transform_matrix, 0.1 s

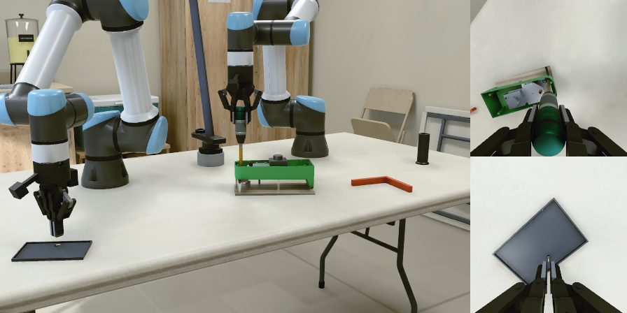R 539 -678 53, 0 0 -100, -93 -36 0, 4. L 362 -91 231, 0 0 -100, -71 -71 0, 33. Camera 1699 -909 452, -84 50 -21, 51 86 0
right matrix: 0.365 -0.931 -0.003 0.539 -0.931 -0.365 0.000 -0.678 -0.001 0.003 -1.000 0.053; gripper: 0.004
left matrix: 0.708 -0.706 0.001 0.362 -0.706 -0.708 0.005 -0.091 -0.002 -0.004 -1.000 0.231; gripper: 0.033

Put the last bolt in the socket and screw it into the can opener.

right gripper: 0.007
left matrix: 0.708 -0.706 -0.002 0.363 -0.706 -0.708 0.006 -0.091 -0.005 -0.003 -1.000 0.231; gripper: 0.023
